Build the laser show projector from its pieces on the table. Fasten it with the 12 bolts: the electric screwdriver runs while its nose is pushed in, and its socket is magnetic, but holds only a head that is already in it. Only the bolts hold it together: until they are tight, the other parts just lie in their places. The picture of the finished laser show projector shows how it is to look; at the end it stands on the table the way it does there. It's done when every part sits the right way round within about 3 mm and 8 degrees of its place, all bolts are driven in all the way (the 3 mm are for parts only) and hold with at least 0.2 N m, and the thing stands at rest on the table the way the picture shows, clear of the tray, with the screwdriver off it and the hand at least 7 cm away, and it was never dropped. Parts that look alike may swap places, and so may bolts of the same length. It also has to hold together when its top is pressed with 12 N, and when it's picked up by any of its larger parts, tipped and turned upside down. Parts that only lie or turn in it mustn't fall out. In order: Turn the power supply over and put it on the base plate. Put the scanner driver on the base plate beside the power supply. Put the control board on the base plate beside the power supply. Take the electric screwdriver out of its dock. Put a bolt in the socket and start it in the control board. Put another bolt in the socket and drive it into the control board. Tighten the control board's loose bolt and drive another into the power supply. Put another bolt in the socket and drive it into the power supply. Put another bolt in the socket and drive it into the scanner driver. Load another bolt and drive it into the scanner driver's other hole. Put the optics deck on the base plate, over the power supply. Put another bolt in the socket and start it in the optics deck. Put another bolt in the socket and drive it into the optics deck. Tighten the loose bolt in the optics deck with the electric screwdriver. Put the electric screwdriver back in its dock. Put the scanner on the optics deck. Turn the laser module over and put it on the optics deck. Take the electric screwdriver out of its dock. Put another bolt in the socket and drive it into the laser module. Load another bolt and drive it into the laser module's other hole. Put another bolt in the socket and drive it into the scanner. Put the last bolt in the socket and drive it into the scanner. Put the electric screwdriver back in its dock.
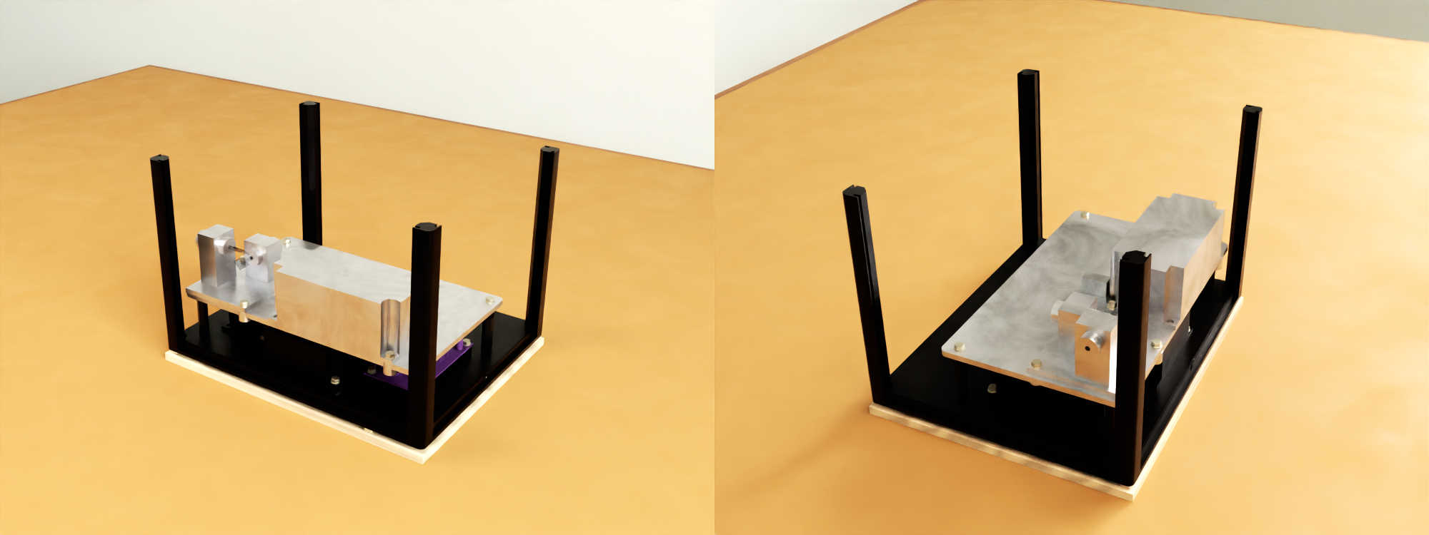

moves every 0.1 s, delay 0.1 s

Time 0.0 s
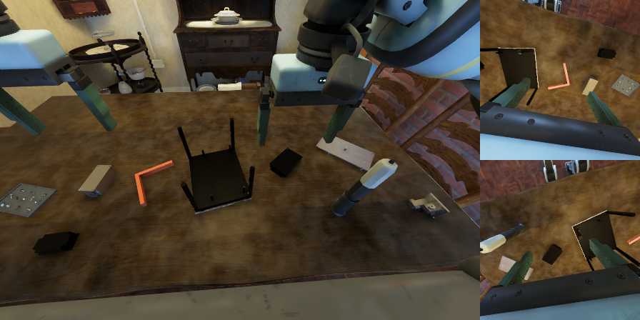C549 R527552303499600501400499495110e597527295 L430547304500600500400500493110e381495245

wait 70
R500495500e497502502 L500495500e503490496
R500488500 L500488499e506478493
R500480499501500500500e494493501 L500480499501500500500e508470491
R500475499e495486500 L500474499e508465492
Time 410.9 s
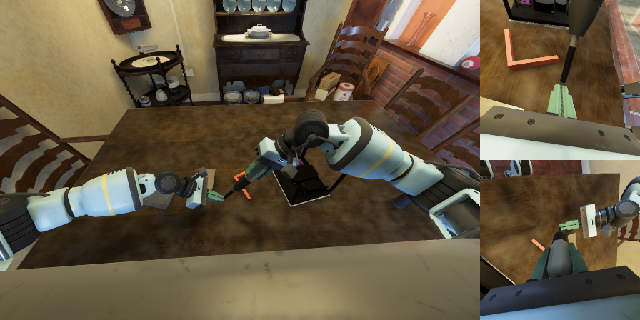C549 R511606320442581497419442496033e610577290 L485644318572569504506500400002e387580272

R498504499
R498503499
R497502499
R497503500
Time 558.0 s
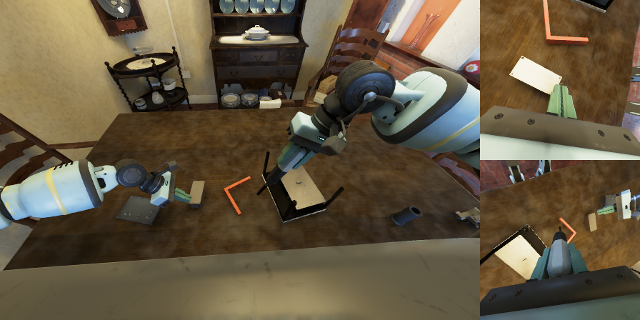C549 R530586316460592498409460507033e621554289 L457641316557582504519491402002e374568264

R465518507502495510500 L534509501507507490500
R468518507503496509500 L526506502506505492500
R472517505502497507500 L518504502504503495500
R477514503502497505500 L512503501502501497500
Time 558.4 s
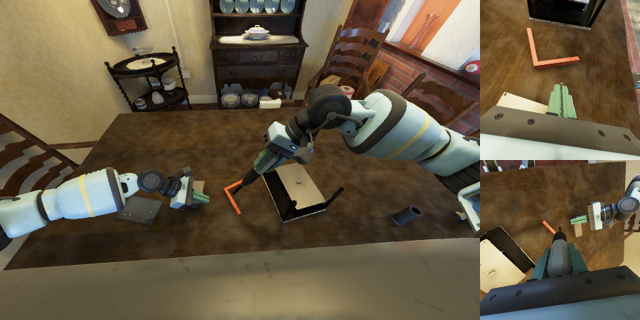C549 R515594319447585498415447500033e614563293 L473644317570572504508498400002e380577267

R483511502501498504500
R488509501501499503500 L501500499
R493506501
R497503501 L500500500
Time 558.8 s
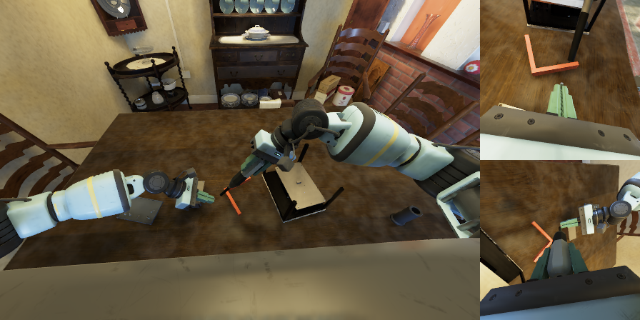C549 R507600320442582498418442496033e609568294 L476645318572570505507500400002e382579268

hold
hold
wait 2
R500499499500500501500
hold
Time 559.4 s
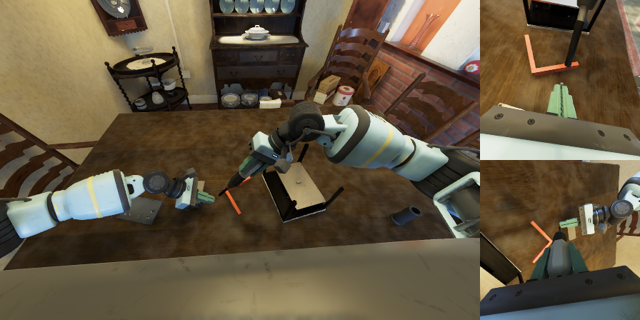C549 R506601320442582498419442496033e608568295 L476645318572570505507500400002e382579268

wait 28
R499500500
R498502499
R495505499
R492508499
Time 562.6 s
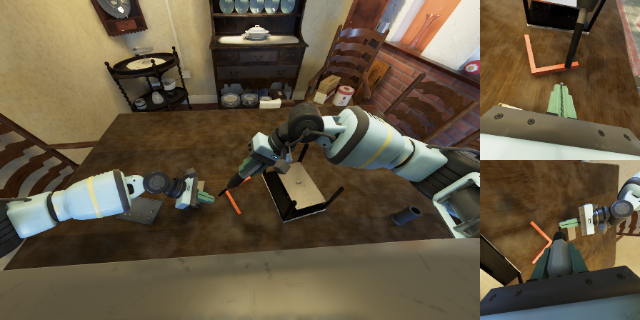C549 R506602320442581498419442496033e608569295 L476645318572570505507500400002e382579268

R491509499
R492508500
R494506500
R496505500 L500499500
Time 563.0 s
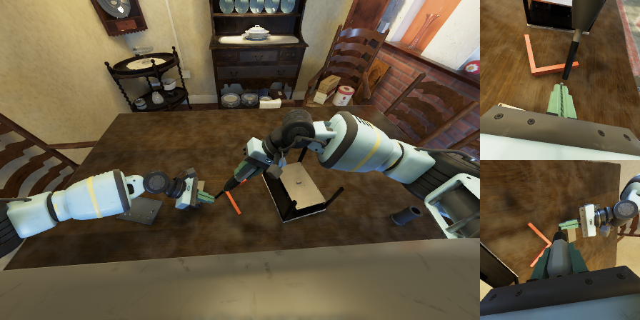C549 R502606320442581498419442496033e605571296 L476645318572570505507500400002e382579268

R497504500
R497503500
R497503500
R497504500 L501498500500501499500
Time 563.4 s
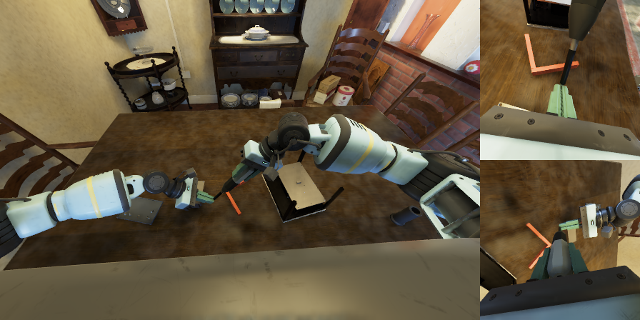C549 R501608320442581498419442496033e604572296 L475645318571570505507500400002e382579268

hold
R498504499
R498504499
R497504499
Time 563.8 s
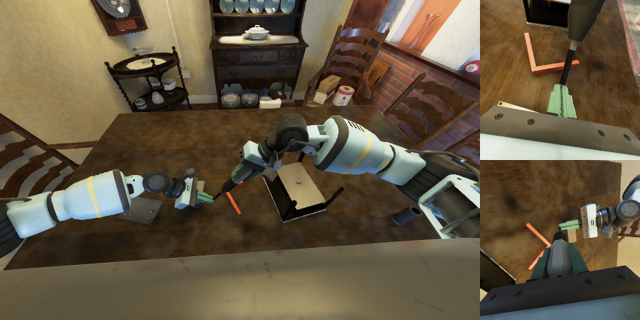C549 R500609320442581498419441496033e604573296 L475646318571570504506500400002e382579268

hold
L503496500
R499499499
R501497499
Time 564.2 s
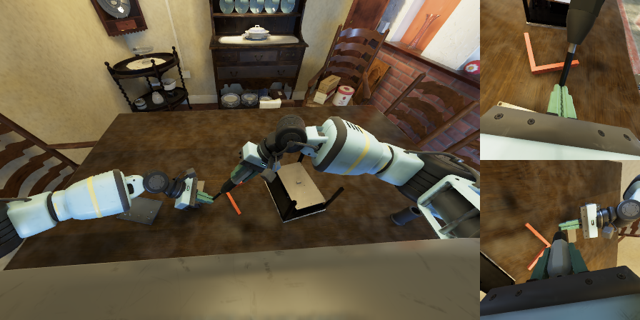C549 R500609320442581498419442496033e603573296 L475646318571570504506500400002e382579268

R501497499
R501498500
hold
hold
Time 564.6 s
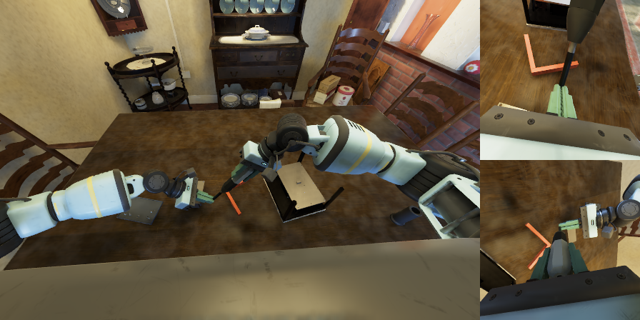C549 R500608320442581498419442496033e604573296 L475645318572570504506500400002e382579268

hold
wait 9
L501500500500500500522
hold
hold
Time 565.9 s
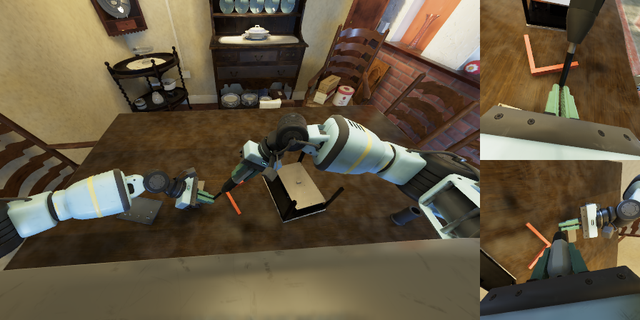C549 R500608320442581498419442496033e604573296 L476645318572570504506500400014e382579268

hold
R500498500
hold
hold
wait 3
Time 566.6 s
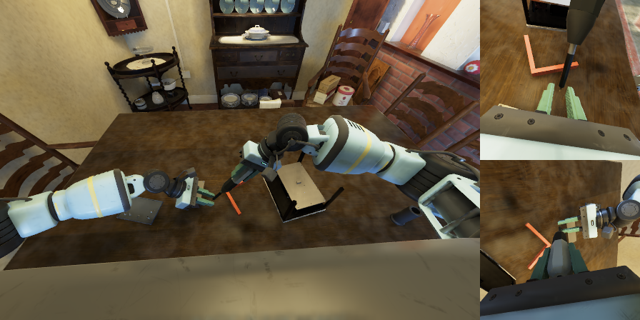C549 R500608320442581498419442496033e604573296 L476645318572570504506500400024e382579268

hold
hold
hold
hold
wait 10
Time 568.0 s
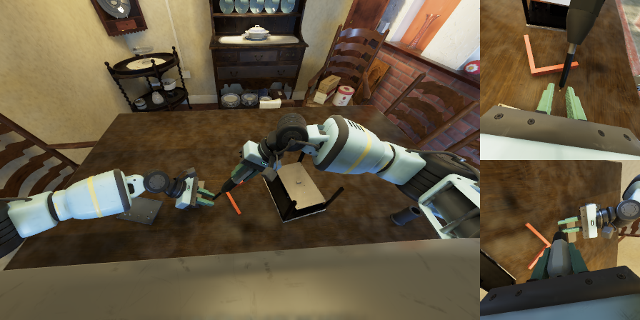C549 R500608320442581498419442496033e604573296 L476645318572570504506500400024e382579268

hold
hold
hold
hold
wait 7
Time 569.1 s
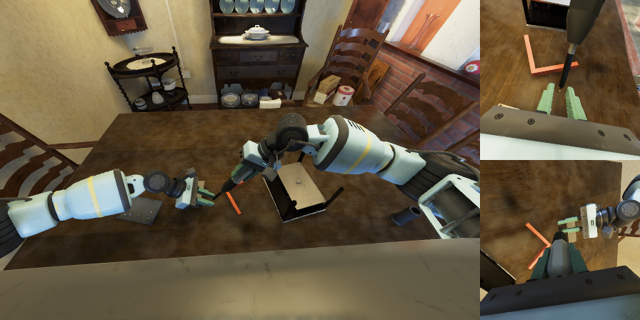C549 R500608320442581498419442496033e604573296 L476645318572570504506500400024e382579268

hold
R500498500 L499501500
R501496500 L499502500
R503494500 L497503499501501500500
R506492500500500500500 L494504498503503501500
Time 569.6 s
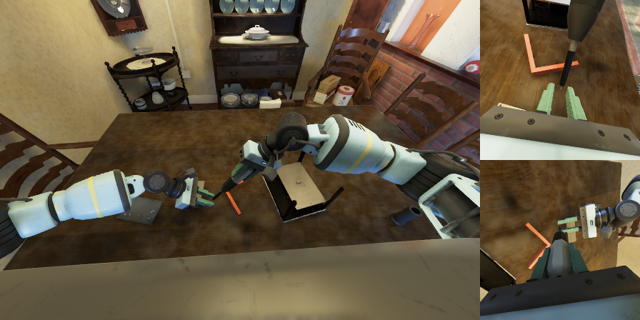C549 R500608320442581498419442496033e604572296 L475646318572570504506500400024e382579268

R510491500500500499500 L489503498507507503500
R516489499500500498500 L485502498512512505500
R521488498500500496500 L481500497516517506500
R524487497500500494500 L478497496520523508500e490488495
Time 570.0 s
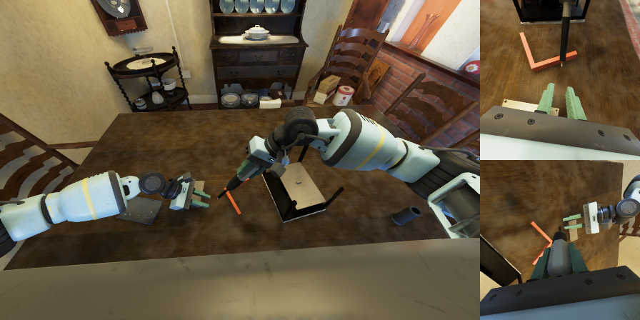C549 R506604320444583498417444496033e607570295 L470647317568573504492513401024e380578266

R528486496501500493500 L475495495524529510500
R531488495501500491500 L475493494526534512500
R533490495500500490500e514481494 L475491494526537513500
R534490494500500489500 L473490494525540513500
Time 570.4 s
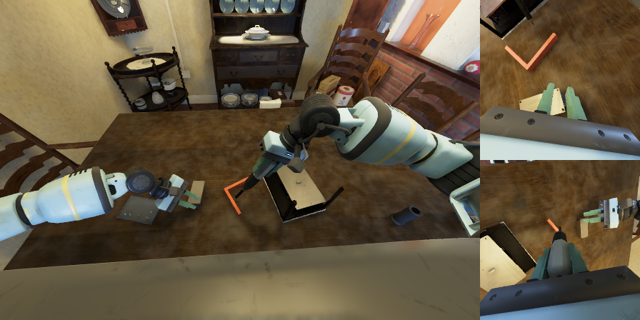C549 R518599318455589499411455495033e613564293 L459645315558582504447541426024e375573263

R535490494501500489500 L472491494524541512496
R534492493501500489500 L473493493522542512500e491485494
R533492494501500489500 L472495493520543512497
R533493494501500488500 L471498494519544513500
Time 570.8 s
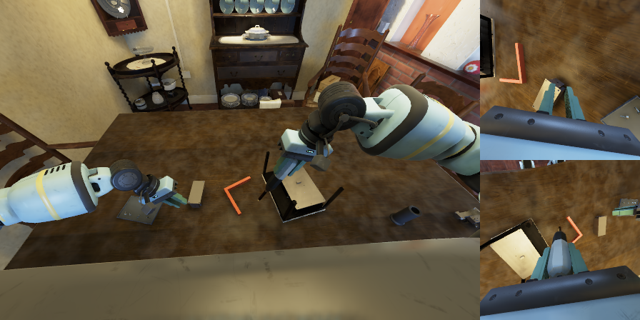C549 R533595316471596500404471495033e619557290 L447641313543590502411543488016e371567260

R533495495501500488500 L472502495517545512496
R532497494500500489500 L474506495515545512500
R530499495500500491500 L474509495513545512497e498493499
R525500495501500492500 L472511496511546512500
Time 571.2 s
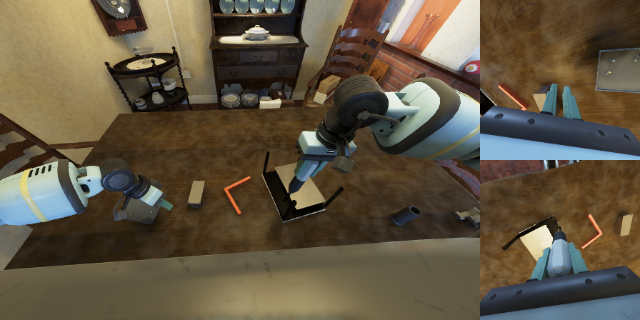C549 R548594313488599501401488495033e624553286 L435643311528596502420522556009e369564258

R520500496501500493500 L471511496509547512500
R515502497500500495500 L471512494507547511500
R510502498500500496500 L474511494506544510500
R505503498 L478511495504539509500e499496500
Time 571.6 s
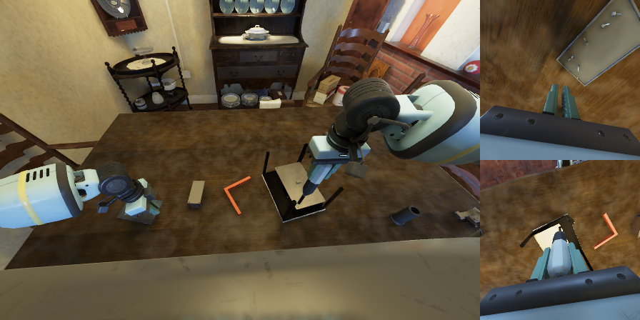C549 R556595312497600502400497494033e627552283 L423648309512599500474503597009e368562257

L482510496502532508503
R500500500 L485509498501525506503
L489507498500518504496
L493505498500511503500
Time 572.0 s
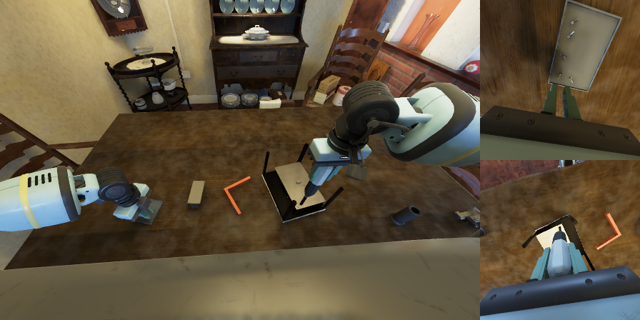C549 R557596312498600502400498494033e627552282 L416652307502600500519499598007e367561256

L496503498500505502500
hold
hold
hold
hold
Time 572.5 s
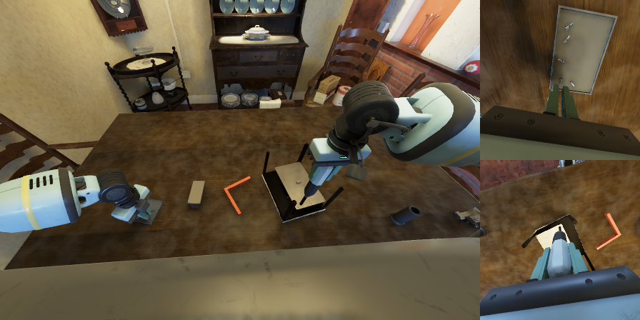C549 R557596312498600502400498494033e627552283 L414653307499600500526500597007e367561256

hold
hold
hold
hold
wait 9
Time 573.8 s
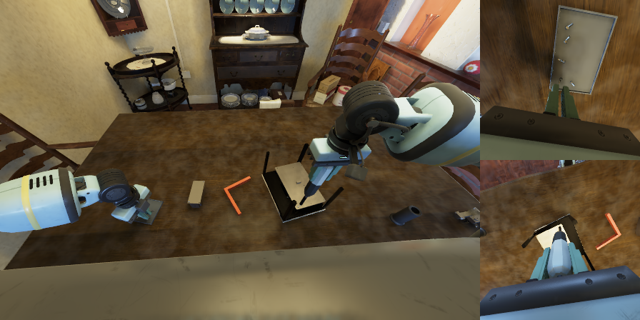C549 R557596312498600502400498494033e627552283 L414653307499600500526500597007e367561256

hold
hold
hold
hold
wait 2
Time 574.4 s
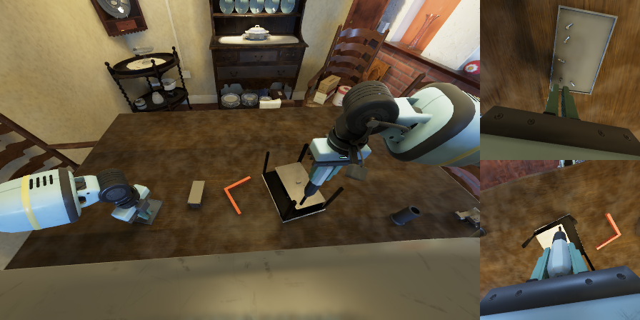C549 R557596312498600502400498494033e627552283 L414653307499600500526500597007e367561256

hold
hold
hold
hold
hold
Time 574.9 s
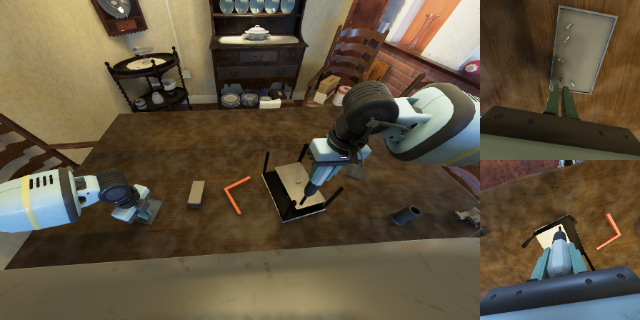C549 R557596312498600502400498494033e627552283 L414653307499600500526500597007e367561256

hold
hold
hold
hold
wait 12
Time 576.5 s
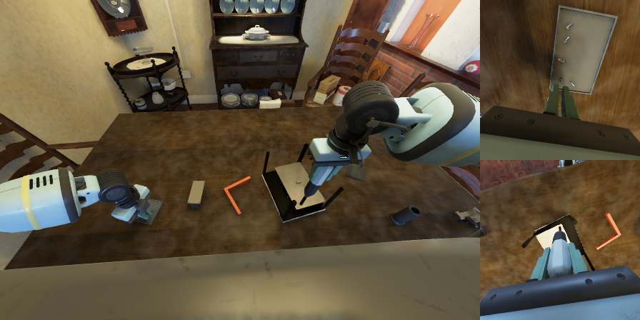C549 R557596312498600502400498494033e627552283 L414653307499600500526500597007e367561256

hold
hold
hold
hold
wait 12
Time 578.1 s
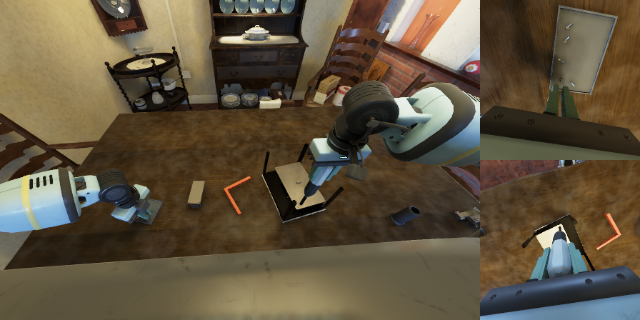C549 R557596312498600502400498494033e627552283 L414653307499600500526500597007e367561256

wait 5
R500500500
R500501500
R501503500
R501504500
R500504501
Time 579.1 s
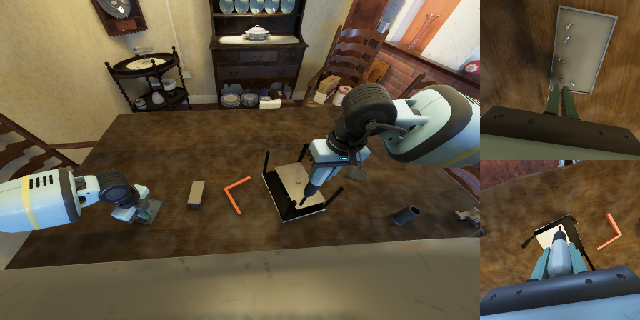C549 R557597312498600502400498495033e628553282 L414653307499600500526500597007e367561256

R499504501
R500504500
R500504500
R500504500500500499500
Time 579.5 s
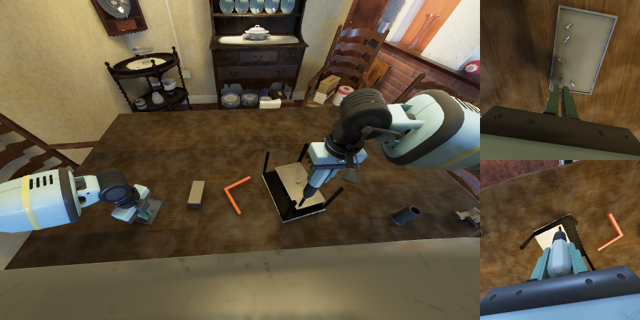C549 R557599312498600502400498495033e628554282 L414653307499600500526500597007e367561256

R500504500
R500504500
R500499500
hold
hold
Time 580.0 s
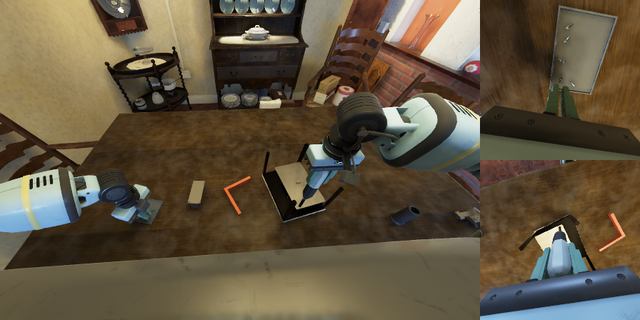C549 R557601312499600502400499495033e627554283 L414653307499600500526500597007e367561257

hold
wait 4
R499498500
R499496500
hold
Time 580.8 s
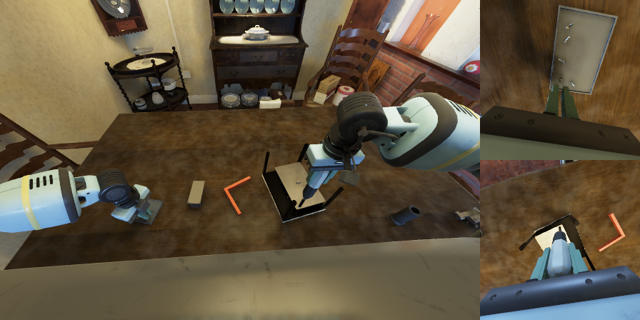C549 R557601312499600502400499494033e627554282 L414653307499600500526500597007e367561256

R499497500
R499499500
R500501501
R500503501
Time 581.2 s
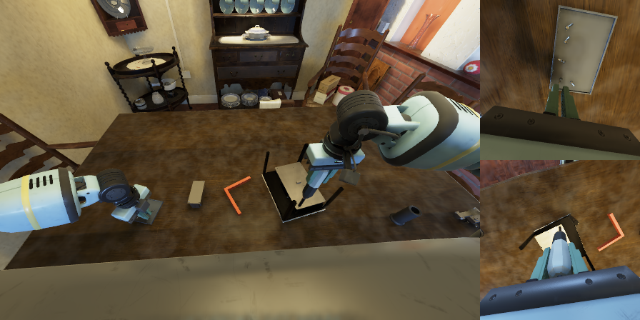C549 R556600312499600502400499494033e627554283 L414653307499600500526500597007e367561256

R500503500
R500504500
R500504500
R500503500
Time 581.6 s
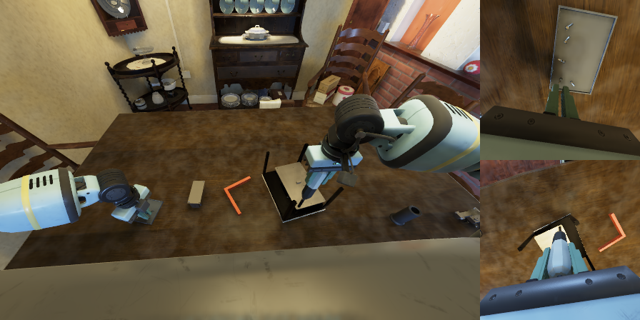C549 R556603312499600502400499494033e627555283 L414653307499600500526500597007e367561256

R500499500
hold
hold
hold
hold
